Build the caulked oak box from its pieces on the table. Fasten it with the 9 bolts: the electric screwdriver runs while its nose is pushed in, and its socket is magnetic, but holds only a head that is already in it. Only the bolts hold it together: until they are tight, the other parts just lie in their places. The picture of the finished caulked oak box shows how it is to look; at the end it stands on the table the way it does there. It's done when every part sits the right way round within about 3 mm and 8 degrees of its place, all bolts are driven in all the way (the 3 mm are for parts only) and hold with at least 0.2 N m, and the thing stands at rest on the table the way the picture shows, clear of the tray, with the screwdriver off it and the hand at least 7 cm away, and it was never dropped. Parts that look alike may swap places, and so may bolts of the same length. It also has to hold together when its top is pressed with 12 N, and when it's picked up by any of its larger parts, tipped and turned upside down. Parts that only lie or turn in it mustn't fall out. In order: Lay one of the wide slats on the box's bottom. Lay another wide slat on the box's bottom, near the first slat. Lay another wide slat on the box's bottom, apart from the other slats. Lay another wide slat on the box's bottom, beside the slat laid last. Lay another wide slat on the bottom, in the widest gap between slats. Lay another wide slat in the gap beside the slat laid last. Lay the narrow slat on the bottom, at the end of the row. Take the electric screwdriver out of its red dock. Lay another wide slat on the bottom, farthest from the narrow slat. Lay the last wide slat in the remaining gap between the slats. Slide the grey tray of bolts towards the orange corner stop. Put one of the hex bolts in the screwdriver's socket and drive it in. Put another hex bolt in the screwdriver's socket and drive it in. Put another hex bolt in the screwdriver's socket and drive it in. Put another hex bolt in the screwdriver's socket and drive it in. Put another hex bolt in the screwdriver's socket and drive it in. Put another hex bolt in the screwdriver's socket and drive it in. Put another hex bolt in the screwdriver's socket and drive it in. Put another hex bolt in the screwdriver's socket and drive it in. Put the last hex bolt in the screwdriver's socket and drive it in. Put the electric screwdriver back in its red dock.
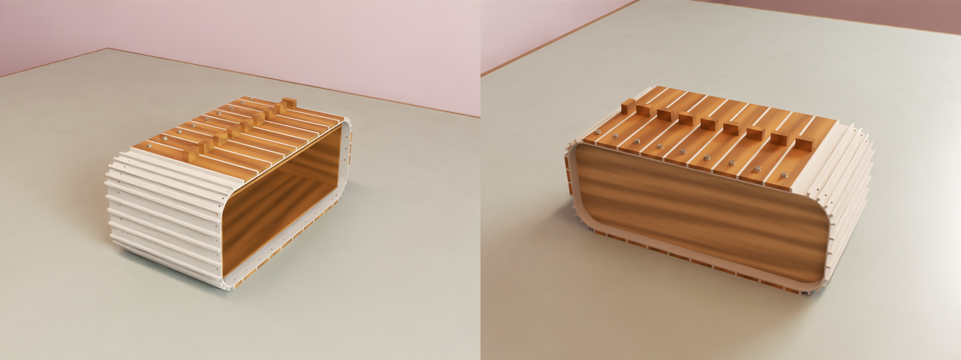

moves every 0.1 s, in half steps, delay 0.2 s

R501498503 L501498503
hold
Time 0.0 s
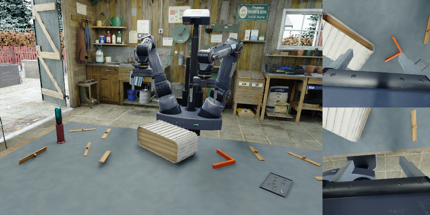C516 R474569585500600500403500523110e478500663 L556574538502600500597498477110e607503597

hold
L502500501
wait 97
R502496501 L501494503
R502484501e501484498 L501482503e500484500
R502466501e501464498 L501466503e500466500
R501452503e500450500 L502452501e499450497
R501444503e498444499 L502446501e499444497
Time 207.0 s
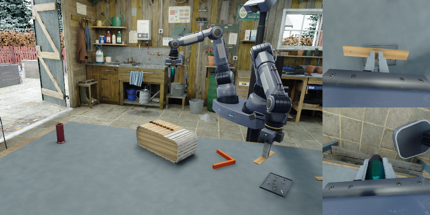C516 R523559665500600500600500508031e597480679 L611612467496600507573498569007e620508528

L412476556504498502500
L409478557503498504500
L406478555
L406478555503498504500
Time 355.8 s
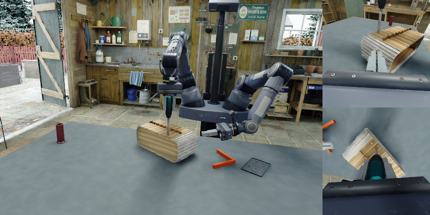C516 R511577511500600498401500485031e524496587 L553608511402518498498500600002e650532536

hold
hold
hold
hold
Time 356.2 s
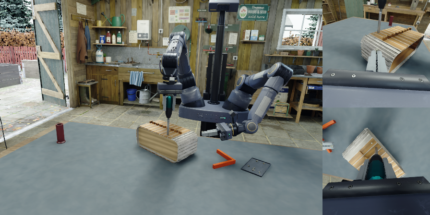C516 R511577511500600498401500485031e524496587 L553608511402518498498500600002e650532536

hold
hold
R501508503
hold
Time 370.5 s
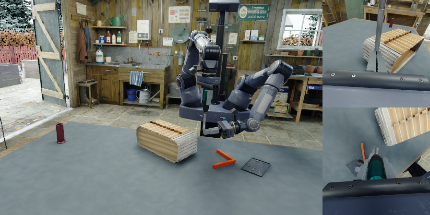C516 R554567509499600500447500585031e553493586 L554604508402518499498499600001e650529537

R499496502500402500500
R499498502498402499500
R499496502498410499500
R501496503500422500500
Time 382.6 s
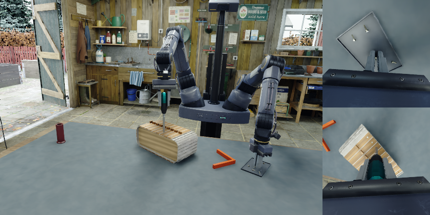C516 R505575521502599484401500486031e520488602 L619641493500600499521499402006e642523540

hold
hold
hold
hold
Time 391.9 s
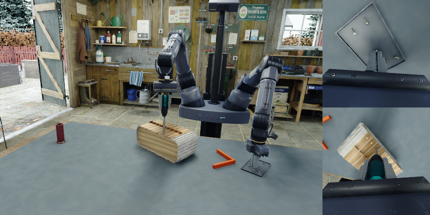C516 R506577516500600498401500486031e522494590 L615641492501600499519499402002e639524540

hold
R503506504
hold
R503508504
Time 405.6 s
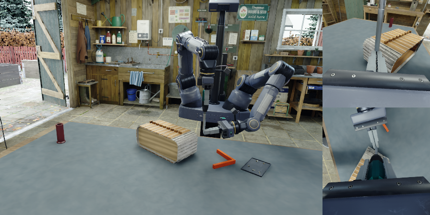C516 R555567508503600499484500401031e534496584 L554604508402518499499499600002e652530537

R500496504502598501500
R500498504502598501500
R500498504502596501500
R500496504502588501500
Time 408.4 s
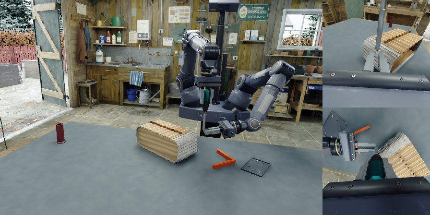C516 R554567508500600498401500485031e544493586 L556604508402518499499499600009e653530537

R434488524496500498500 L561510493501498483500
R412492532494500499500 L572520483502498468500
R400496535492500498500 L579532473502496453500
R398500534492500498500 L576538469503494442500
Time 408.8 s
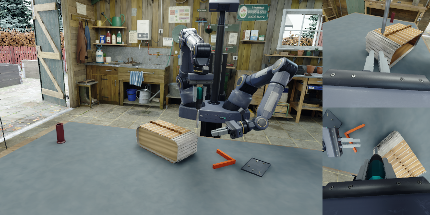C516 R544565512501600496401500485031e539490590 L567606507404527498497499600009e656526539

R398502534492500498500 L572538468503494437500
R403504534491500500500 L568536468505492438500
R400506535491500500500 L570536469505492436500
R410510531494500499500 L570536469506492435500
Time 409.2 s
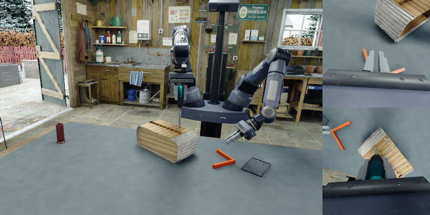C516 R522566518502599490401500485031e528487599 L583614500423564496493498600009e650514545

R421512527494500499500 L572536468508492435500
R445514519 L575538467508494435500
R471514511 L579540468509494438500
R490510507 L573540470507494446500
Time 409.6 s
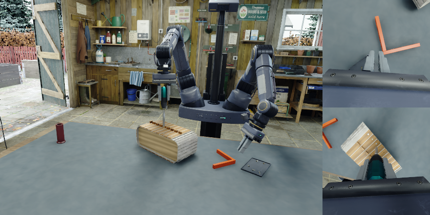C516 R503569524502599484401500485031e520486606 L599622493460592496486498599009e631510549

L562540476507494457500
L543534485505498471500
R502496501 L523528493502500486500
L512516499
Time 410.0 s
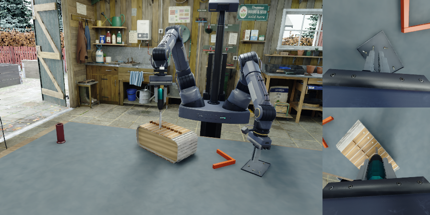C516 R501571525502599485401500485031e519486606 L614630487496600501481498598009e613520548

hold
L501500503
hold
hold
hold
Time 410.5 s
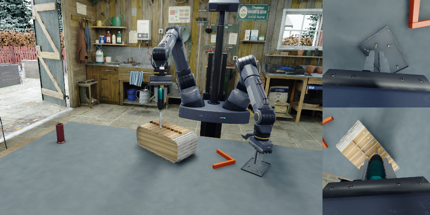C516 R501571525502599485401500485031e519486606 L616633486499600502481498598009e611524546

hold
hold
hold
hold
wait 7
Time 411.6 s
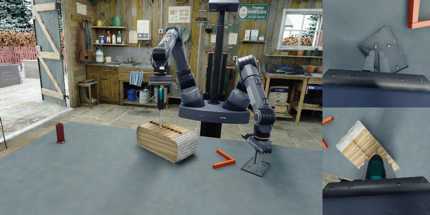C516 R501571525502599485401500485031e519486606 L616633486499600502481498598009e611524546

hold
hold
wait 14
R501500503 L500506500500494500500
R500504504 L498518499500488500500
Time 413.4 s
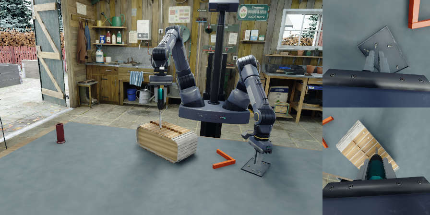C516 R501571525502599485401500485031e519486606 L616633486499600502481498598009e611524546

R500506504498502499500 L498524499500488500500
R501506503 L500524500500492500500
R501504503 L500518500
R501504503 L500512500
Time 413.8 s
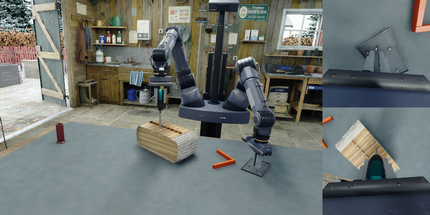C516 R500572525502599484401500486031e519486606 L615637486499600502475498597009e610527545

R501502503 L499508502
R501502503 L501506503
R500500504 L501504503
L501502503500500500490
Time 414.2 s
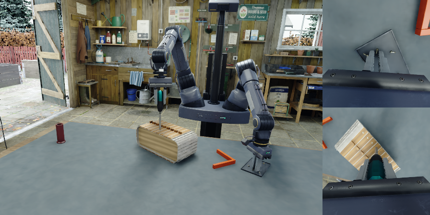C516 R500574525502599484401500486031e518486606 L615640485499600502473498596009e610529544

R500496504
hold
R500498504
R502498505 L501502503500500500500
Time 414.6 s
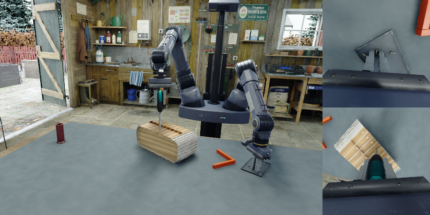C516 R500574526502599484401500486031e518486606 L615641486499600502473498596010e610530544

hold
hold
R502500501502500501500
hold
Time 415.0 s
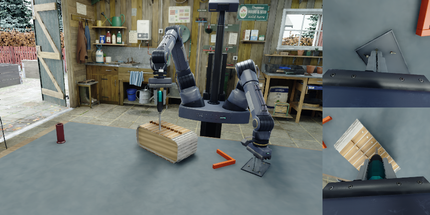C516 R500574526502599483401500486031e518486606 L615641485499600502473498596002e610530544

R500500500
hold
hold
hold
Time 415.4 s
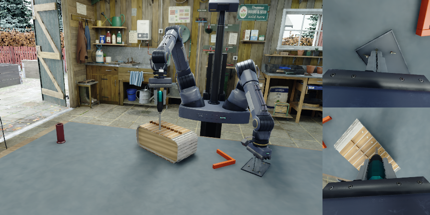C516 R500574526502599484401500486031e518486606 L615641485499600502473498596002e610530544

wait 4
L501500503
R501498503 L501496503
R501494503 L501490503
R502494501e507500494 L502478501
R504494497 L499468502499500502500
L480456510498502510500e501466516
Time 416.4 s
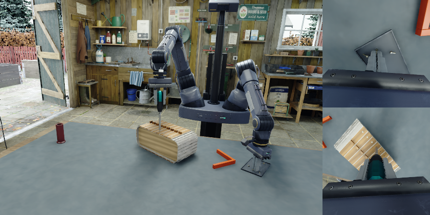C516 R500574526502599484401500486031e518486606 L615640485500600502473498596002e610529544

R502498501 L456444519494504522500
R500500504 L432448528492506536500
L418460535490508550500
R500498504 L414466537488510558500
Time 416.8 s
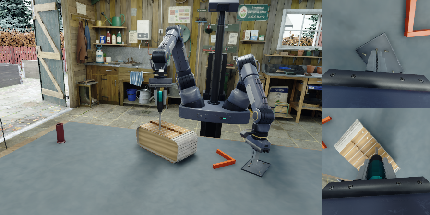C516 R500574525502599484401500486031e519486605 L610631487492600500475498597002e611521548

L417468536487510562500
R500496504 L416468538487510565500
R502498505 L415468540489512566500
R500498504 L415466540491512566500
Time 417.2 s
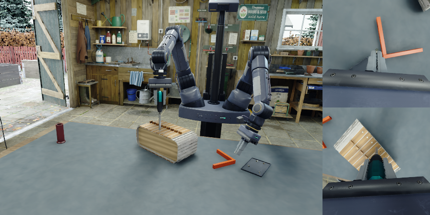C516 R500574526502599484401500486031e519486606 L591624495453588493482498598002e629511549

L420464540494510565500e587566465
R500498500 L420464540495510564500
R500500500 L417462541495510562500
L425464533495508553500
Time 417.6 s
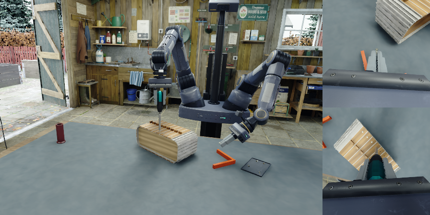C516 R500574526502599484401500486031e519486606 L573617503418557494491498600002e651519543

L437470526497506540500
L455480516500502524500
L473488510
L487494505
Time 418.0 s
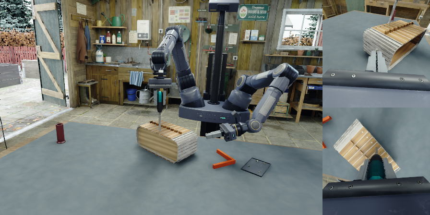C516 R500575526502599484401500486031e519487605 L557609510403522498498500600002e657534536

L496498503
hold
R502496501
hold
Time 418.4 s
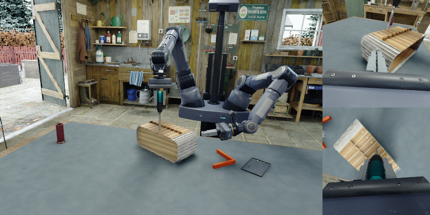C516 R500575526502599484401500486031e519487605 L553608511402518498498499600002e657536536

R502498501502500501500
R502498496504500502500
R502496492508500502500
R503496488510500502500
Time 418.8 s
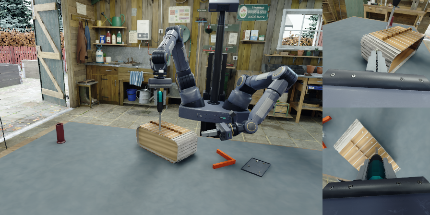C516 R500575525502599485401500486031e519487604 L553608511402519498498499600002e656536536

R503498488510500502500
R502500490510500502500 L501498503499502502500
R502500490510500502500
R502500492508500502500 L501500503500500500500
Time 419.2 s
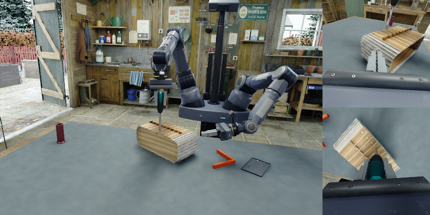C516 R500575523501600491401500486031e520489600 L553608511402519498498499600002e656536536

R500500496506500501500
R500504500502500501500
R499506502
R499506502
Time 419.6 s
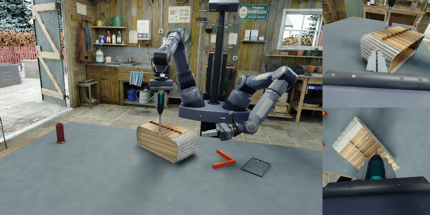C516 R501575521500600498401500486031e521492594 L553608511402518499498499600002e656537536

R499508502
hold
hold
R500506504
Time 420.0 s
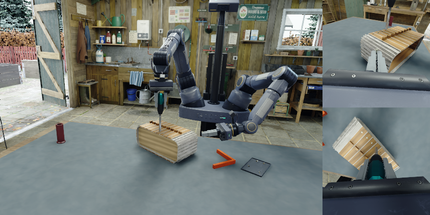C516 R501576521500600498401500486031e521492594 L553608511402518498498499600002e656537536

hold
hold
hold
R499506502
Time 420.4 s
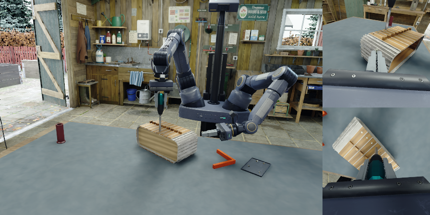C516 R501576521500600497401500486031e521492594 L553608511402518499498499600002e656537536

hold
R499508502
hold
hold
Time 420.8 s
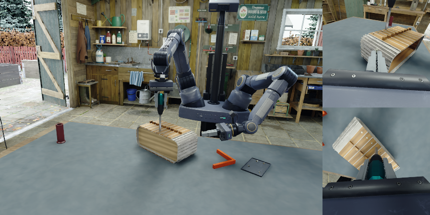C516 R501576521500600498401500486031e521492594 L553608511402518499498499600002e656537536

hold
R498508504
hold
hold
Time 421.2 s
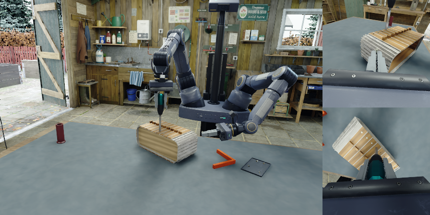C516 R501576521500600498401500486031e521492594 L553608511402518499498499600002e656537536

hold
hold
R501508503
hold
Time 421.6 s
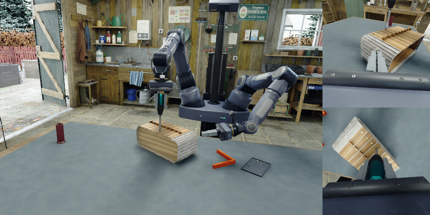C516 R501577521500600498401500486031e521492594 L553608511402518499498499600002e656537536

hold
hold
hold
hold
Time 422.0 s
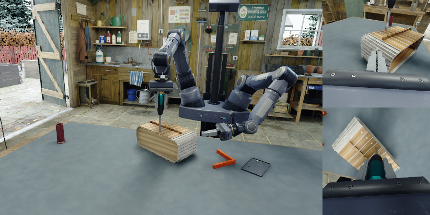C516 R501577521500600498401500486031e521492594 L553608511402518499498499600002e656537536

hold
hold
hold
hold
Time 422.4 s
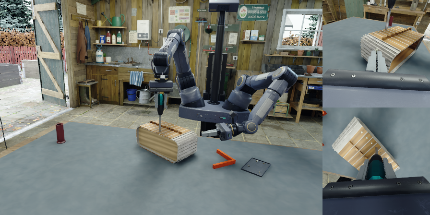C516 R501577521500600498401500486031e521492594 L553608511402518499498499600002e656537536

hold
hold
hold
hold
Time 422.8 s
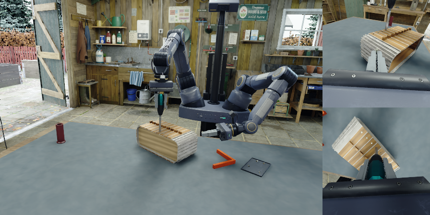C516 R501577521500600498401500486031e521492594 L553608511402518499498499600002e656537536

hold
hold
hold
hold
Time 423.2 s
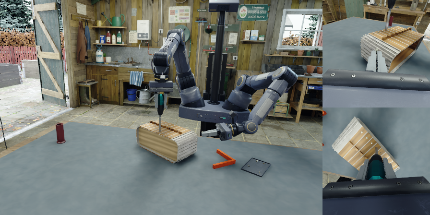C516 R501577521500600498401500486031e521492594 L553608511402518499498499600002e656537536

hold
hold
hold
hold
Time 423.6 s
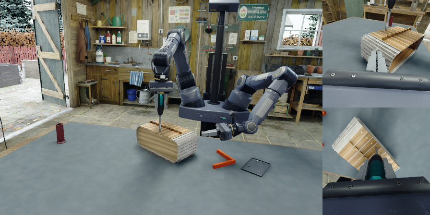C516 R501577521500600498401500486031e521492594 L553608511402518499498499600002e656537536

hold
hold
hold
hold
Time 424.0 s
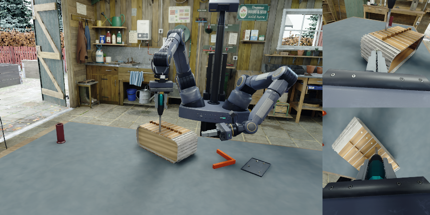C516 R501577521500600498401500486031e521492594 L553608511402518499498499600002e656537536

hold
hold
R499508502
hold
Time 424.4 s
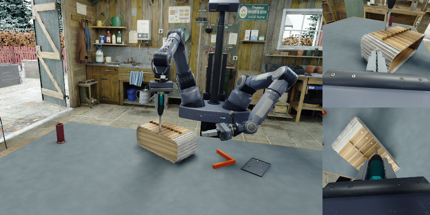C516 R501577521500600498401500485031e521492594 L553608511402518499498499600002e656537536

hold
hold
hold
hold
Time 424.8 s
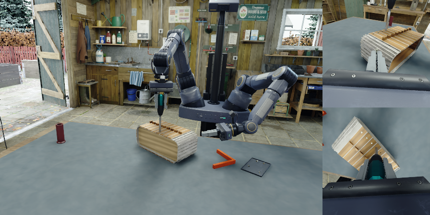C516 R501577521500600498401500486031e521492594 L553608511402518499498499600002e656537536

hold
hold
hold
hold
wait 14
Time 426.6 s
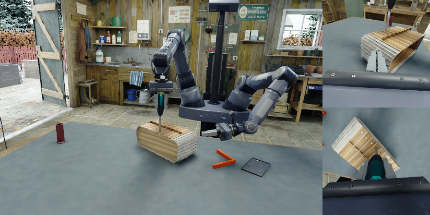C516 R501577521500600498401500486031e521492594 L553608511402518499498499600002e656537536

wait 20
R501498503
R506494501502500505500
R517494497502500514500
R527498495504500524500
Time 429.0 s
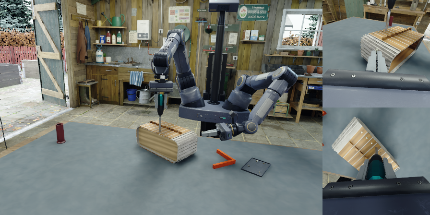C516 R501576521500600498401499486031e522492594 L553608511402518499498499600002e656537536

R534500494506500529500
R536504493506500529500
R536506493506500529500
R537508495506498529500
